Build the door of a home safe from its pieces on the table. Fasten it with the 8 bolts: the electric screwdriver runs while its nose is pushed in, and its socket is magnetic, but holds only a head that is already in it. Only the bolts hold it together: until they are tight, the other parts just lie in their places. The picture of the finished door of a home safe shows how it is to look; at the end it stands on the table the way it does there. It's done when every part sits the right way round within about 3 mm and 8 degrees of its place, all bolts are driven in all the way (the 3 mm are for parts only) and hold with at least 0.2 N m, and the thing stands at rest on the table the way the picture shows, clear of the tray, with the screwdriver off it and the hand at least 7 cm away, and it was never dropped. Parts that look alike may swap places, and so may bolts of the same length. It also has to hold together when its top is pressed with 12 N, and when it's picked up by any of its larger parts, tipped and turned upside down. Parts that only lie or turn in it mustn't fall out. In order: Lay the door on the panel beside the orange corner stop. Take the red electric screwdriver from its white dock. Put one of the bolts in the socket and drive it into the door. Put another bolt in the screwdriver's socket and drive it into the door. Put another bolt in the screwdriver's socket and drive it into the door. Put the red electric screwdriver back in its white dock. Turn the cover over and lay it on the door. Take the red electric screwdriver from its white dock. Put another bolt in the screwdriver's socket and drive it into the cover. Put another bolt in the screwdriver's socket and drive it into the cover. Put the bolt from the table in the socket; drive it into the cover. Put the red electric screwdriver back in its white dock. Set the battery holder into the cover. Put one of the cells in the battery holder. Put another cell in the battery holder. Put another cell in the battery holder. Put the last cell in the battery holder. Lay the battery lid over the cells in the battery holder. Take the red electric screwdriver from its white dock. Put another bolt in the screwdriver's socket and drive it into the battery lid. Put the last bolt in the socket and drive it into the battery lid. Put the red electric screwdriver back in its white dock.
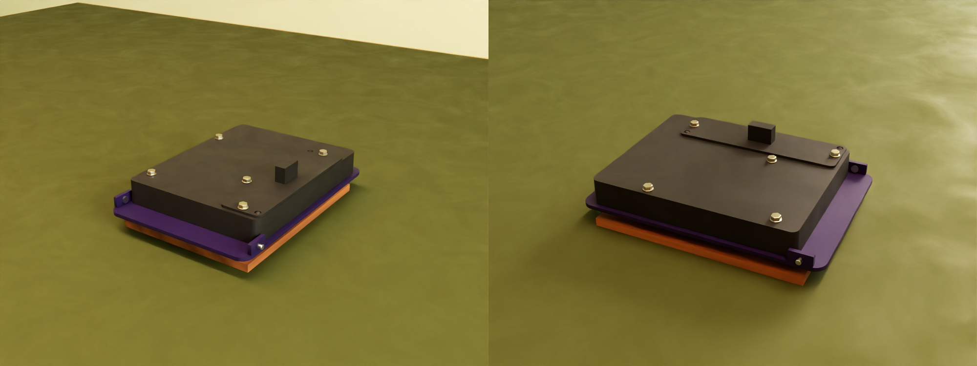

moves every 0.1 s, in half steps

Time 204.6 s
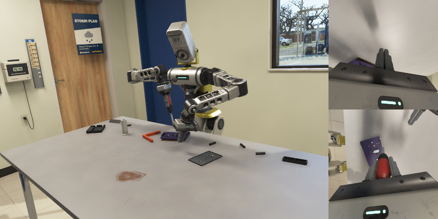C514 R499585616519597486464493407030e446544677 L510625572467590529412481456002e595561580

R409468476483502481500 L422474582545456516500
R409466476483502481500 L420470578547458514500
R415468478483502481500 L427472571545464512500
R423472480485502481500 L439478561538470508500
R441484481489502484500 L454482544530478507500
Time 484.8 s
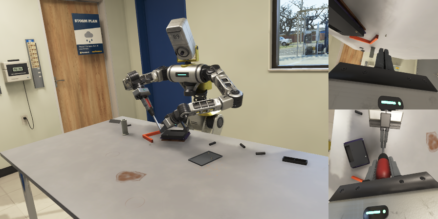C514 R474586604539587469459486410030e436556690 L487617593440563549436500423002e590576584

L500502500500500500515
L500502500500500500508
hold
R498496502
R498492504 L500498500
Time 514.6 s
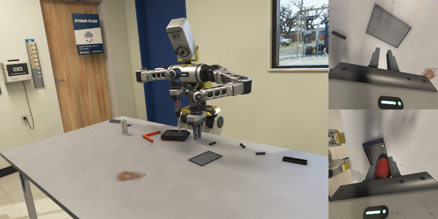C514 R514593614501600499464499407030e462543665 L535617553499600500437499423020e601558582

R445460523496516490500 L431512555500496498500
R427464529493520488500 L425514562500496498497
R414472534493522486500 L419514566500496500500
R406480536493524484500 L421514566500496502500
R404482537493526484500 L421516568500496500500e430516497
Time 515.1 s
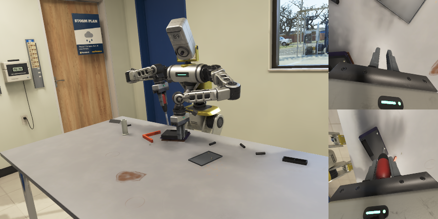C514 R491585622513599491446500416030e443543680 L513621571500600500440500420019e586564580

R404480535493526484500 L419516568500496500500
R404480535493524484500 L419514566500496502500
R402480537493524484500 L421516566500496500503
R402480539495524482500 L419516566500496500500
R404480539495524482500e470506589 L417516566500496500497e415512522
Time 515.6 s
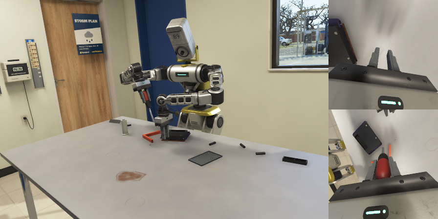C514 R465580632525595481428505430030e428548704 L491626589500600500443500418020e565569582

R404480537497524482500 L419516564500496502500
R404476537497524482500 L425514560500496502500
R402478537497524480500 L434520553500496500500
R408480534497524482500 L446524545500496500500
R419484532497520484500 L459530532
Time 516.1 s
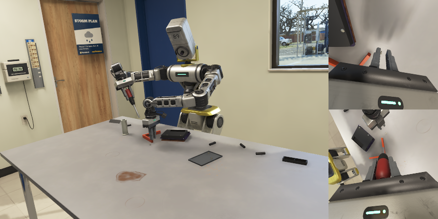C514 R442575641535590473417516446030e424549723 L474630602501600500446500416016e545573590

R437486525497516488500 L475532519
R457490516498510492500 L488532509
R476494507500506494500 L496526502
R492496502 L500518498
R498498500500502500500 L500510500
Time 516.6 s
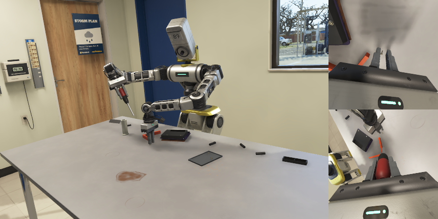C514 R432573644539587469414522453030e424550728 L470638604500600500446500416016e541576594

Re500492506
hold
hold
L502502500
hold
hold
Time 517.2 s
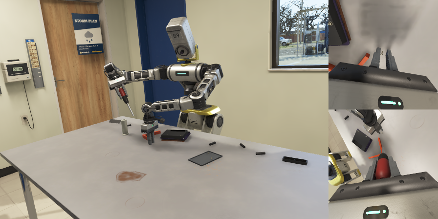C514 R432573644538587469414521453030e424549728 L471638604500600500446500416016e542576594

hold
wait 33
L500500500500502500494
L500504500500510500500
L500508500500516500500
L500510502500512500500
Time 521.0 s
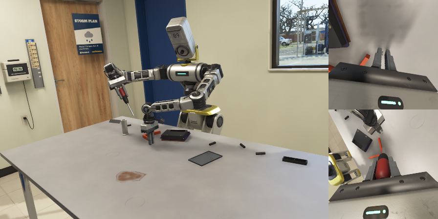C514 R432573644538587469414521453030e424549728 L471639604500600500442500419010e541576594

L500508502
L500508500
L500508500
L500508500
hold
